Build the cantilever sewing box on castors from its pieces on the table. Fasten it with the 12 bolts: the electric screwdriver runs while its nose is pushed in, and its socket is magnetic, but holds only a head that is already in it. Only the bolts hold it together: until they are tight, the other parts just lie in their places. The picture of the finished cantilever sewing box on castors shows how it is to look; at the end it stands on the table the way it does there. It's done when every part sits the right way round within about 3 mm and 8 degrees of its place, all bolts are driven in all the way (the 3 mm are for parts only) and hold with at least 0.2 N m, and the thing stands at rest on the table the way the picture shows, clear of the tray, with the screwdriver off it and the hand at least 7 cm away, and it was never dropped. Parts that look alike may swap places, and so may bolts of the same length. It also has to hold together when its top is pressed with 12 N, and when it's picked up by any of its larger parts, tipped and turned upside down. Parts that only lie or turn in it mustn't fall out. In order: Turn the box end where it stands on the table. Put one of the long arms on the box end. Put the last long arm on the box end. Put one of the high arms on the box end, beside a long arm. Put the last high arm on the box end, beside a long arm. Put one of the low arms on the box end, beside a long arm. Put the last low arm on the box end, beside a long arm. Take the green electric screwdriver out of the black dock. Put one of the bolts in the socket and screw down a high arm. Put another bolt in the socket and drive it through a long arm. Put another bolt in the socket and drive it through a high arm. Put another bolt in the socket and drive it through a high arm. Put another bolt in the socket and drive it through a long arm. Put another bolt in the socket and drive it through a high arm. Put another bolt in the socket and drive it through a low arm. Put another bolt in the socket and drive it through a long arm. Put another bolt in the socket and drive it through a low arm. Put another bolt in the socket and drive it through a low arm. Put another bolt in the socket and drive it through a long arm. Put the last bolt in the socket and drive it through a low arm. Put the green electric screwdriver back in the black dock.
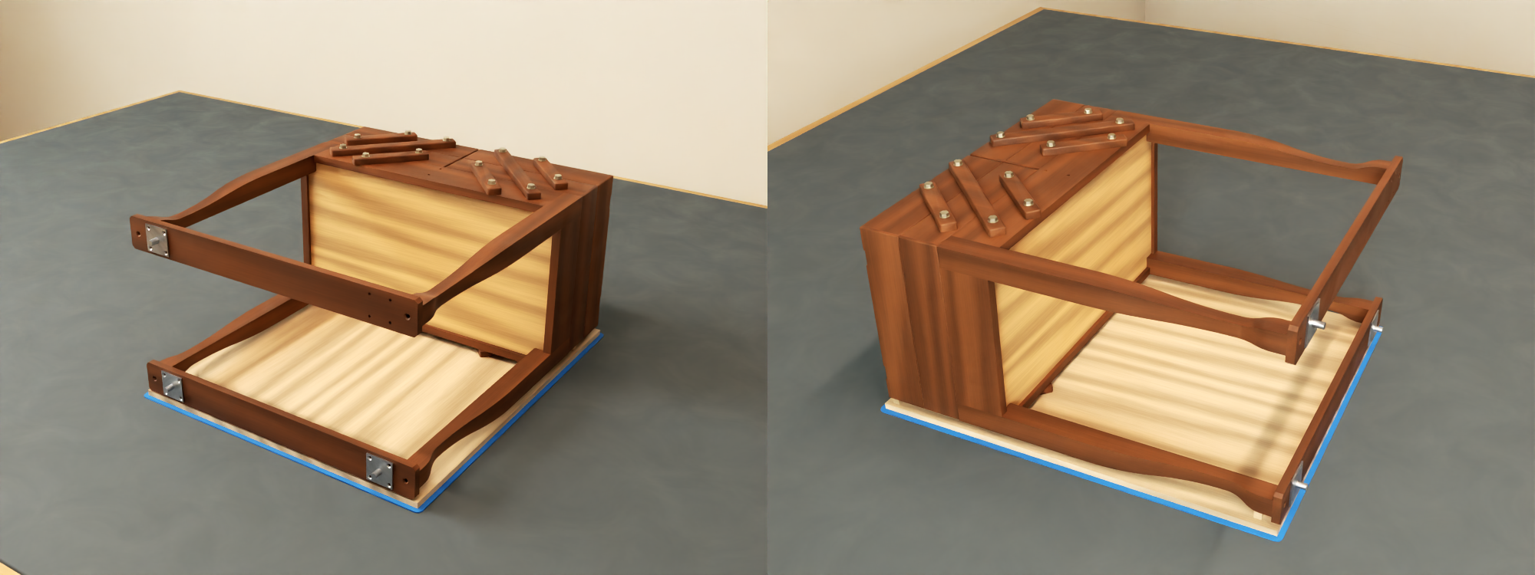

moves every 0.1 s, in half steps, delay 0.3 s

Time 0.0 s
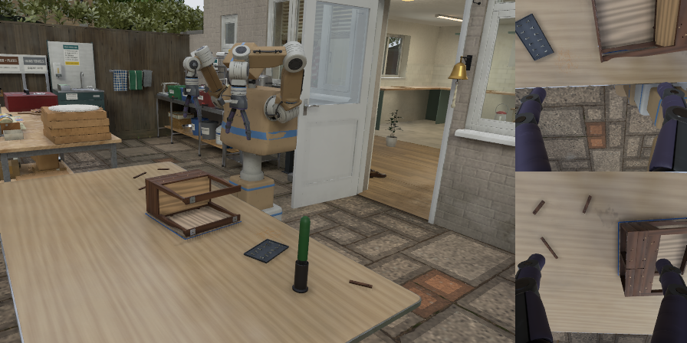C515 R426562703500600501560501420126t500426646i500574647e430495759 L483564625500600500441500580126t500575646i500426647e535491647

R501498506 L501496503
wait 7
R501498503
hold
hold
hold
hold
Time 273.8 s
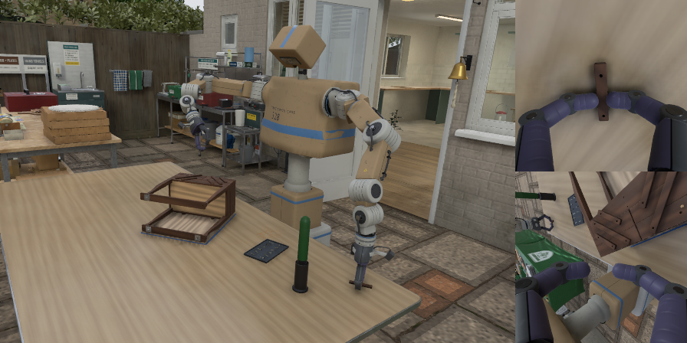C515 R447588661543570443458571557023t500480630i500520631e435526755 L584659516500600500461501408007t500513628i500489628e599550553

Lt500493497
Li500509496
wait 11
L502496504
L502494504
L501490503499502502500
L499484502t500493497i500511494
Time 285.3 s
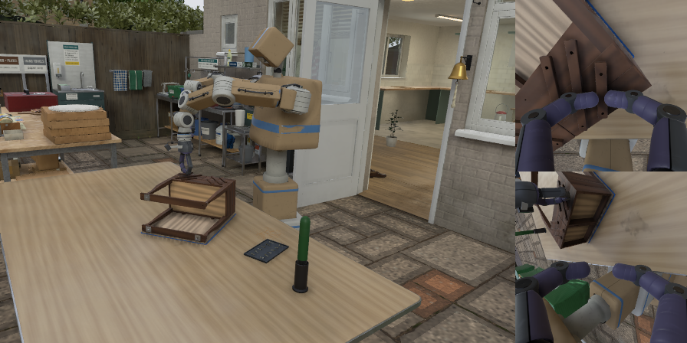C515 R422588727521570432480571567023t500480630i500520631e442526820 L426617656505600492448509585005t500512630i500490630e470526641

L505502497
L505502497
L505500497
hold
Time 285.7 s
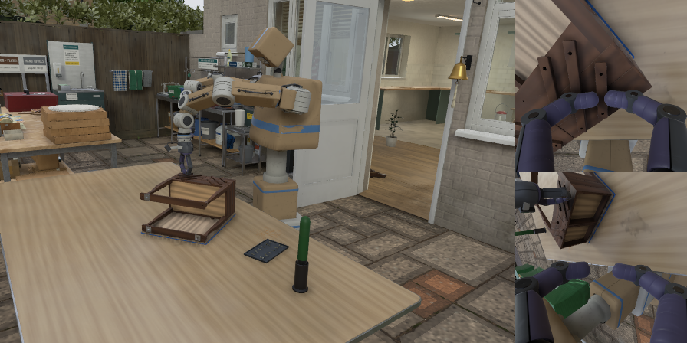C515 R422588727521570432480571567023t500480630i500520631e442526820 L426618656505600492448509585005t500512630i500490630e470526641

L504500499
hold
hold
hold
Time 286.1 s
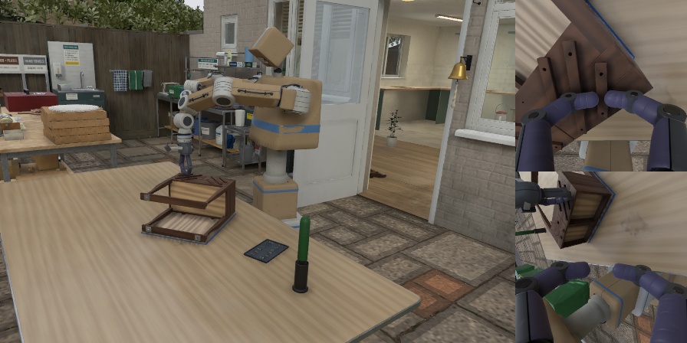C515 R422588727521570432480571567023t500480630i500520631e442526820 L426618656505600492448509585005t500512630i500490630e470526641

hold
hold
hold
hold
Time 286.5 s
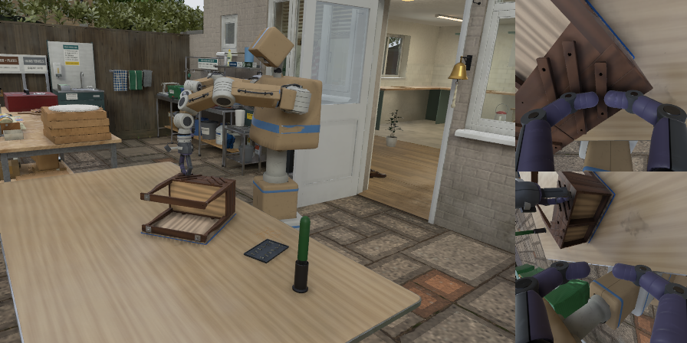C515 R422588727521570432480571567023t500480630i500520631e442526820 L426619656505600492448509585006t500512630i500489630e470527641

hold
Lt500496497i500507496
Lt500499500i500501500
Lt500502500i500498500
Lt500504500i500496500
L505498497t500506500i500495500
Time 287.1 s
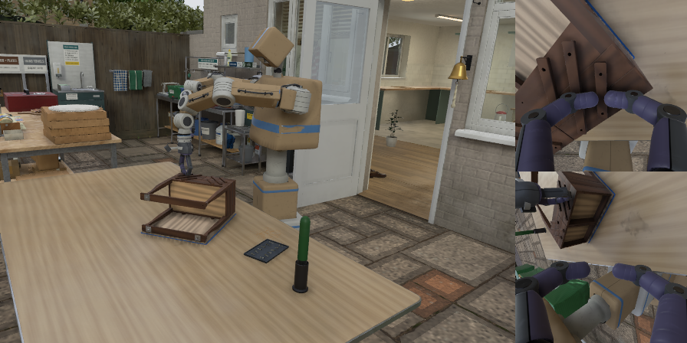C515 R422588727521570432480571567023t500480630i500520631e442526820 L426619656505600492448509585006t500512629i500489630e470527641

Lt500504500
Li500497500
hold
L504492499
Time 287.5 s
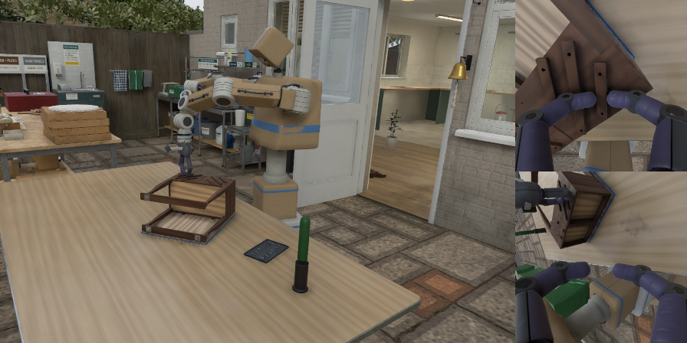C515 R422588727521570432480571567023t500480630i500520631e442526820 L426619656505600492448509585014t500516630i500486630e470527641

L504480499
L504468499t500502500i500498500
L505458497
L505456497t500502500i500497500
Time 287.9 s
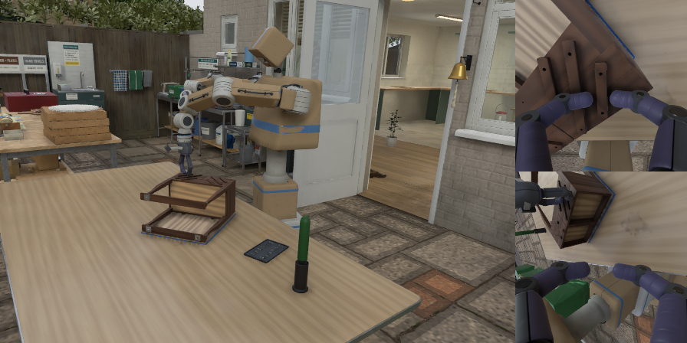C515 R422588727521570432480571567023t500480630i500520631e442526820 L426617656505600492448509585017t500517630i500483630e470526641

L504460499
L504470499
L504482499
hold
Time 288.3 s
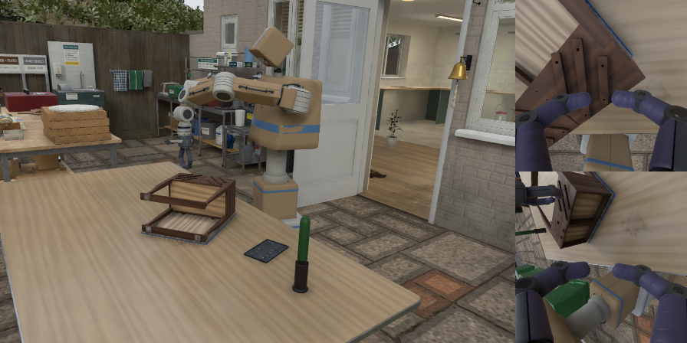C515 R422588727521570432480571567023t500480630i500520631e442526820 L426609656504600492448509585022t500519629i500481630e470520640

hold
hold
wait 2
L505498497
hold
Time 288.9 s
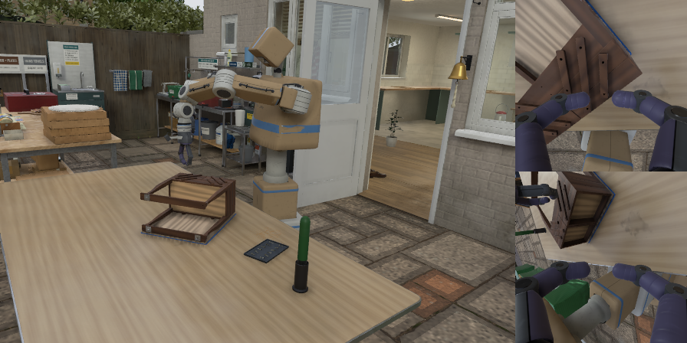C515 R422588727521570432480571567023t500480630i500520631e442526820 L426607656505600492448509585023t500520629i500480630e471519641

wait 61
Rt500499500
Rt500494506i500506506
Rt500479514i500523515
Rt500461517i500542517
Rt500456510i500546509
Rt500468501
Rt500484497i500515497
Rt500494498
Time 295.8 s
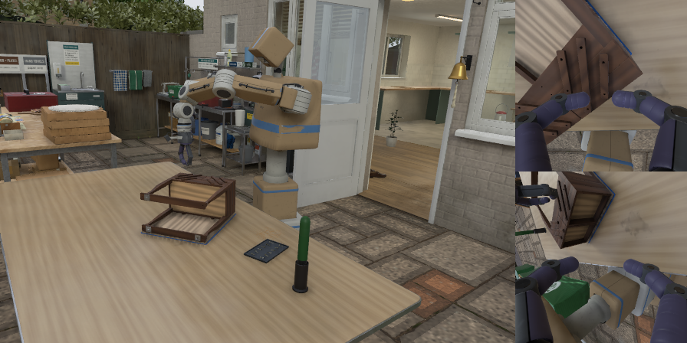C515 R422588727521570432480571567085t500450648i500551648e442526820 L426607656505600492448509585023t500520629i500480630e471519641

Ri500502499
Ri500501500
hold
hold
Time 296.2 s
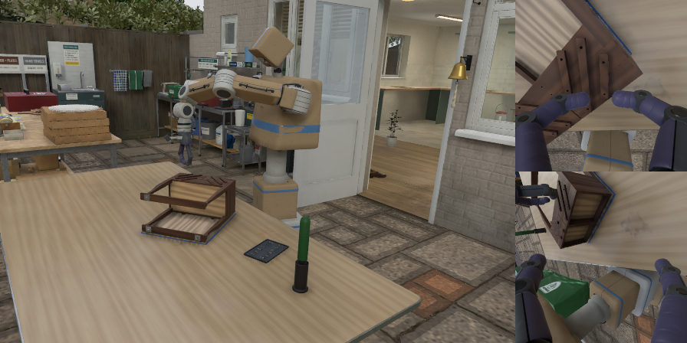C515 R422588727521570432480571567126t500426646i500573646e442526820 L426607656505600492448509585023t500520629i500480630e471519641

hold
Rt500506500i500493500 L505498497502496501500
R502498501504504499500i500490500 L509494496506482502500
R499496504511506499500t500511500i500489500 L512490493510462503500
R495496505516510496500t500511500i500489500 L518486486513440506500e509492442
R492496506520514493500t500509500i500489500 L523482483517422505500
